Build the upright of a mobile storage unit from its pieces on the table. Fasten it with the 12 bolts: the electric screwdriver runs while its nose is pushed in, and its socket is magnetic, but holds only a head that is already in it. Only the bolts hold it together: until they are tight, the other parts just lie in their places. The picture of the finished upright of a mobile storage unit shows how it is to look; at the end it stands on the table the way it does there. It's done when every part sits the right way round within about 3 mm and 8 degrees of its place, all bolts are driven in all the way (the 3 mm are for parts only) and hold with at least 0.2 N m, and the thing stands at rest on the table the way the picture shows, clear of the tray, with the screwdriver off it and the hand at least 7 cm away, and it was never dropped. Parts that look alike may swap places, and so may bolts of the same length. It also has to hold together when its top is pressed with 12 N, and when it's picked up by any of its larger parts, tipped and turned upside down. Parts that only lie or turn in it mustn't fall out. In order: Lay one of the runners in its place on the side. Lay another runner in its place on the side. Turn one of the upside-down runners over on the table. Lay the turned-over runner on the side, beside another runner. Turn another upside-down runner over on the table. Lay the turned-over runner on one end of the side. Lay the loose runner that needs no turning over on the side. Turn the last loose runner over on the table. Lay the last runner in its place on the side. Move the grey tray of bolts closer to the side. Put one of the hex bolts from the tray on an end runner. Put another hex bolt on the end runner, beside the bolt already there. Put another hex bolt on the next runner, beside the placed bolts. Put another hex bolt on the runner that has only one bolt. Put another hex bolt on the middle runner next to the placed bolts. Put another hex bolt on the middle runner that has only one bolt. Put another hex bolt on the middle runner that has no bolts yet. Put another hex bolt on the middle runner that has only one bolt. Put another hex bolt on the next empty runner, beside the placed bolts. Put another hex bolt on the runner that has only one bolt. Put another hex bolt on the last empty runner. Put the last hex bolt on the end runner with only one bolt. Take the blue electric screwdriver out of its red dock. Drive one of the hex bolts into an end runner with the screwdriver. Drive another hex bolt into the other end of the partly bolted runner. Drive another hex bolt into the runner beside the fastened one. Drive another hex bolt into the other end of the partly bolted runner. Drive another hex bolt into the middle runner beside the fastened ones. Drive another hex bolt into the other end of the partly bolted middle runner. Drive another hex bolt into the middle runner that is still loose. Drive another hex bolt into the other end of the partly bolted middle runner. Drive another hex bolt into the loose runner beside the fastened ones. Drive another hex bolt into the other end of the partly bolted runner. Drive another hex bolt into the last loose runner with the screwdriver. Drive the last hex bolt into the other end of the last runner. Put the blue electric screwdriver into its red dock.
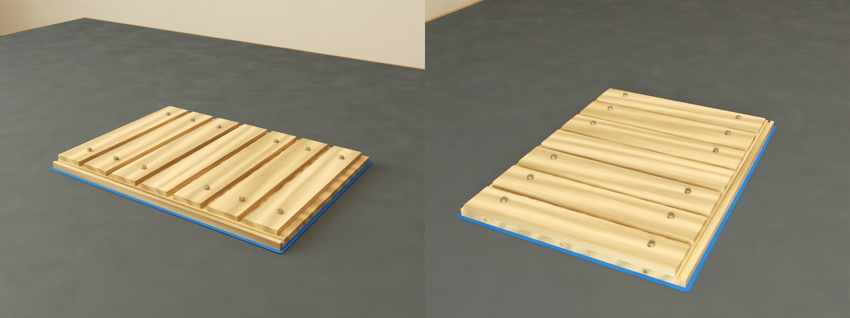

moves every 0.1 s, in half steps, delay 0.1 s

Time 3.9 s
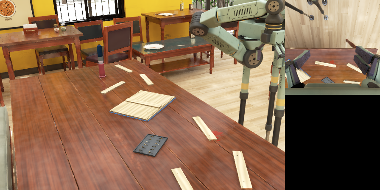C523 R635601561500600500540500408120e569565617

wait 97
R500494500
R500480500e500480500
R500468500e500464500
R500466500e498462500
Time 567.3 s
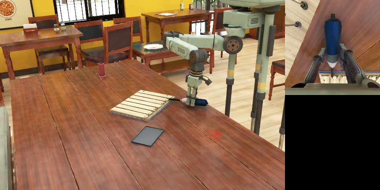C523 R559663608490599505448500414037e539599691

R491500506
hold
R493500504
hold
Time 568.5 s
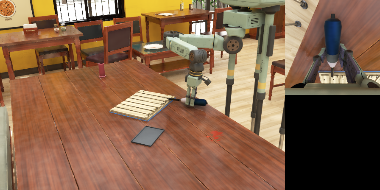C523 R559663608490599506448499414037e539599691

R502488500499500496500
R503478497497500495500
R500456498491500486500
R498434500484500475500
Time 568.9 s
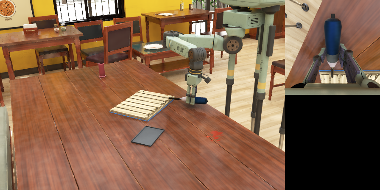C523 R559658607495600502448500414037e539599694

R487426507480502466500
R476426512474500459500
R465432518471500453500
R458438524471500453500
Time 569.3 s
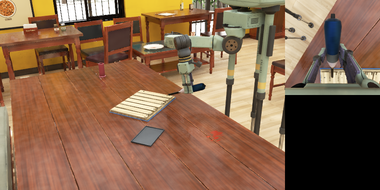C523 R555642610525595484448499414037e542607707

R450444526470500451500
R448452524471500453500
R445456529470500451500
R444460531472500451500
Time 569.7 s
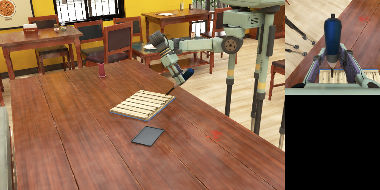C523 R543631616557574464448499415037e546619713

R445472531476500458500
R449486528477500464500
R466498520484500473500
R482504512492500483500e503512497
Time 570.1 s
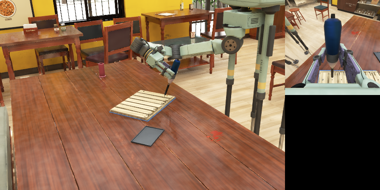C523 R533628622573550454447499415037e546626712

R495502503497500495500
R498500500
hold
hold
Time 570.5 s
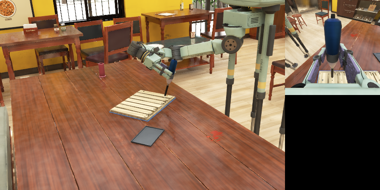C523 R531628622575546453447499415037e547628712

hold
hold
hold
hold
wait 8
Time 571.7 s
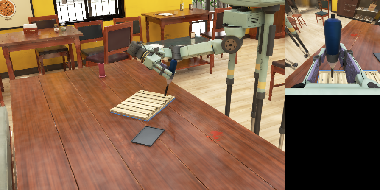C523 R532628622575546453447499415037e547628712

hold
hold
hold
hold
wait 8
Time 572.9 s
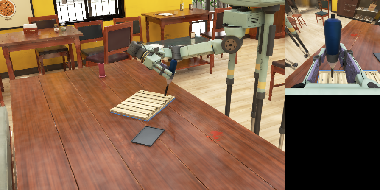C523 R532628622575546453447499415037e547628712

hold
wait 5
R498500502500500498500
R495502505
R493504506
